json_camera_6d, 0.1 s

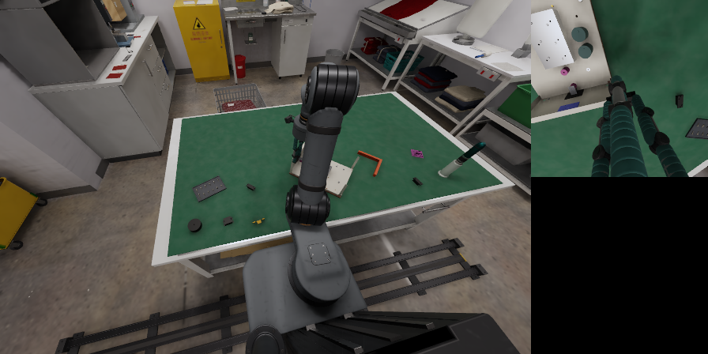R 155 -89 810, -1 60 80, -5 80 -60, 35. Base. Camera 761, 0 -60 -80
{"arm": {"position": [0.155, -0.089, 0.810], "rotation": [0.999, 0.043, -0.024, -0.049, 0.799, -0.600], "gripper": 0.035}, "base": [0.000, 0.000, 0.000]}

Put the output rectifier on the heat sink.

{"arm": {"position": [0.198, -0.104, 0.825], "rotation": [0.999, 0.041, -0.029, -0.051, 0.798, -0.601], "gripper": 0.029}, "base": [0.000, 0.000, 0.000]}
